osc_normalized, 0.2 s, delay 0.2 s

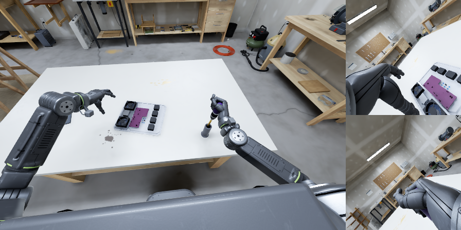R 491 -208 1041, 72 69 1, 69 -72 7, 0, tips 36 52 86, 17 32 59, 5 31 61, -8 28 60, -20 28 61. L 543 260 1007, 23 -11 -97, -88 41 -26, 79, tips 12 7 104, 20 -85 105, 5 -85 105, -8 -34 55, -18 -33 50. Base. Head -6 54. Camera 125 -7 1452, 58 -6 -81, -10 -99 0

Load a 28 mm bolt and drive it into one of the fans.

[-0.003, 0.001, 0.025, 0.000, 0.000, 0.000, 1.00, -0.002, 0.006, -0.004, 0.000, 0.000, 0.000, 0.002, -0.002, -0.009, 0.000, 0.000, 0.000, 0.000, 0.000, 0.000, 0.000, 0.000, 0.000, 0.000, 0.000, 0.000, -0.97, 0.000, 0.000, 0.000, 0.000, 0.000, 0.000, 0.000, 0.000, 0.000, 0.000, 0.000, 0.000, 0.000, 0.000, 0.000, 0.002, 0.000, 0.001, 0.000, 0.000]
